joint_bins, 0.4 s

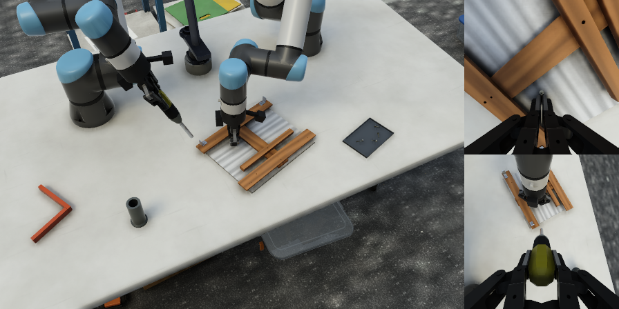R joints -10 -32 128 101 67 -89, 379 -247 270, 15 37 -92, 98 -20 8, 32. L joints 40 26 108 134 90 -71, 406 -48 31, 0 0 -100, 93 -36 0, 2. Camera 1210 -422 1073, -56 26 -78, 43 90 -1

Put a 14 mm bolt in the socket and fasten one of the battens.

128 128 128 128 128 128 66 129 128 113 99 131 148 0
